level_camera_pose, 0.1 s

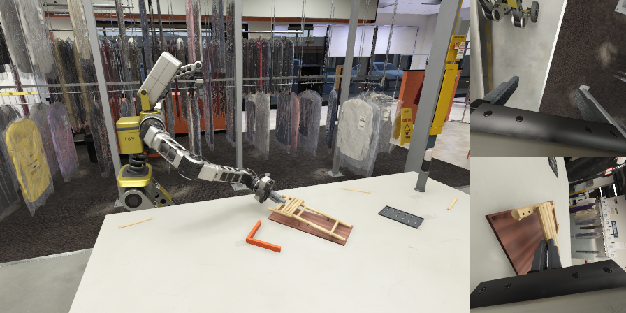R 196 567 990, 77 34 -54, 28 -94 -20, 4. L -250 214 1867, 0 100 0, -26 0 97, 110. Base. Camera 630, -1 34 94, 100 2 0
R549642498577534446528406480004 L437553717500600500474500597110 B500500500

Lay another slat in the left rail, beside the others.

R545639500576534445530406482000
